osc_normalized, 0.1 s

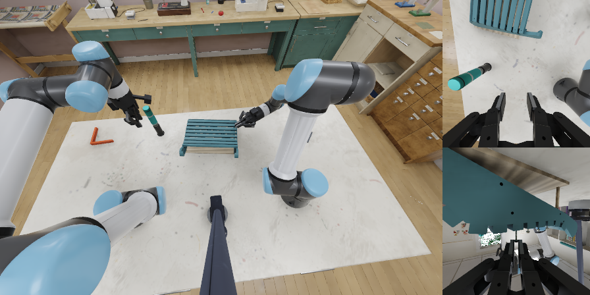R 464 -176 125, -37 91 -17, -93 -38 0, 6. L 379 301 330, 0 0 -100, -100 -10 0, 36. Camera -94 -7 847, 49 -6 -87, -11 -99 0

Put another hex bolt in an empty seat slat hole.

[0.000, 0.000, 0.000, 0.000, 0.000, 0.000, 1.00, 0.000, 0.000, 0.000, 0.000, 0.000, 0.000, 0.15]
